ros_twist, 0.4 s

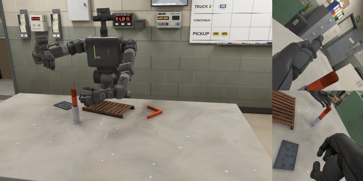R 469 -250 254, 0 0 -100, 71 71 0, 4, tips 17 33 106, 18 61 108, 6 43 74, -10 40 66, -21 39 60. L 739 67 192, 0 -100 0, -100 0 0, 0, tips 65 -95 80, 23 -80 105, 5 -84 111, -13 -78 106, -32 -69 91. Base. Camera 1929 585 618, -94 -16 -31, -16 99 -1

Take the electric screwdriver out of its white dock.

right_twist: {linear: {x: 0.000, y: -0.001, z: 0.000}, angular: {x: 0.00, y: 0.00, z: 0.00}}
right_gripper: {position: 0.004}
right_thumb: {thumb_x: 0.000, thumb_y: 0.000, thumb_z: 0.000}
right_index: {index_x: 0.000, index_y: 0.000, index_z: 0.000}
right_middle: {middle_x: 0.000, middle_y: 0.000, middle_z: 0.000}
right_ring: {ring_x: 0.000, ring_y: 0.000, ring_z: 0.000}
right_little: {little_x: 0.000, little_y: 0.000, little_z: 0.000}
left_twist: {linear: {x: -0.011, y: -0.142, z: -0.004}, angular: {x: 0.00, y: -0.02, z: 0.00}}
left_gripper: {position: 0.000}
left_thumb: {thumb_x: 0.000, thumb_y: 0.000, thumb_z: 0.000}
left_index: {index_x: 0.000, index_y: 0.000, index_z: 0.000}
left_middle: {middle_x: 0.000, middle_y: 0.000, middle_z: 0.000}
left_ring: {ring_x: 0.000, ring_y: 0.000, ring_z: 0.000}
left_little: {little_x: 0.000, little_y: 0.000, little_z: 0.000}
cmd_vel: {linear: {x: 0.000, y: 0.000}, angular: {z: 0.000}}
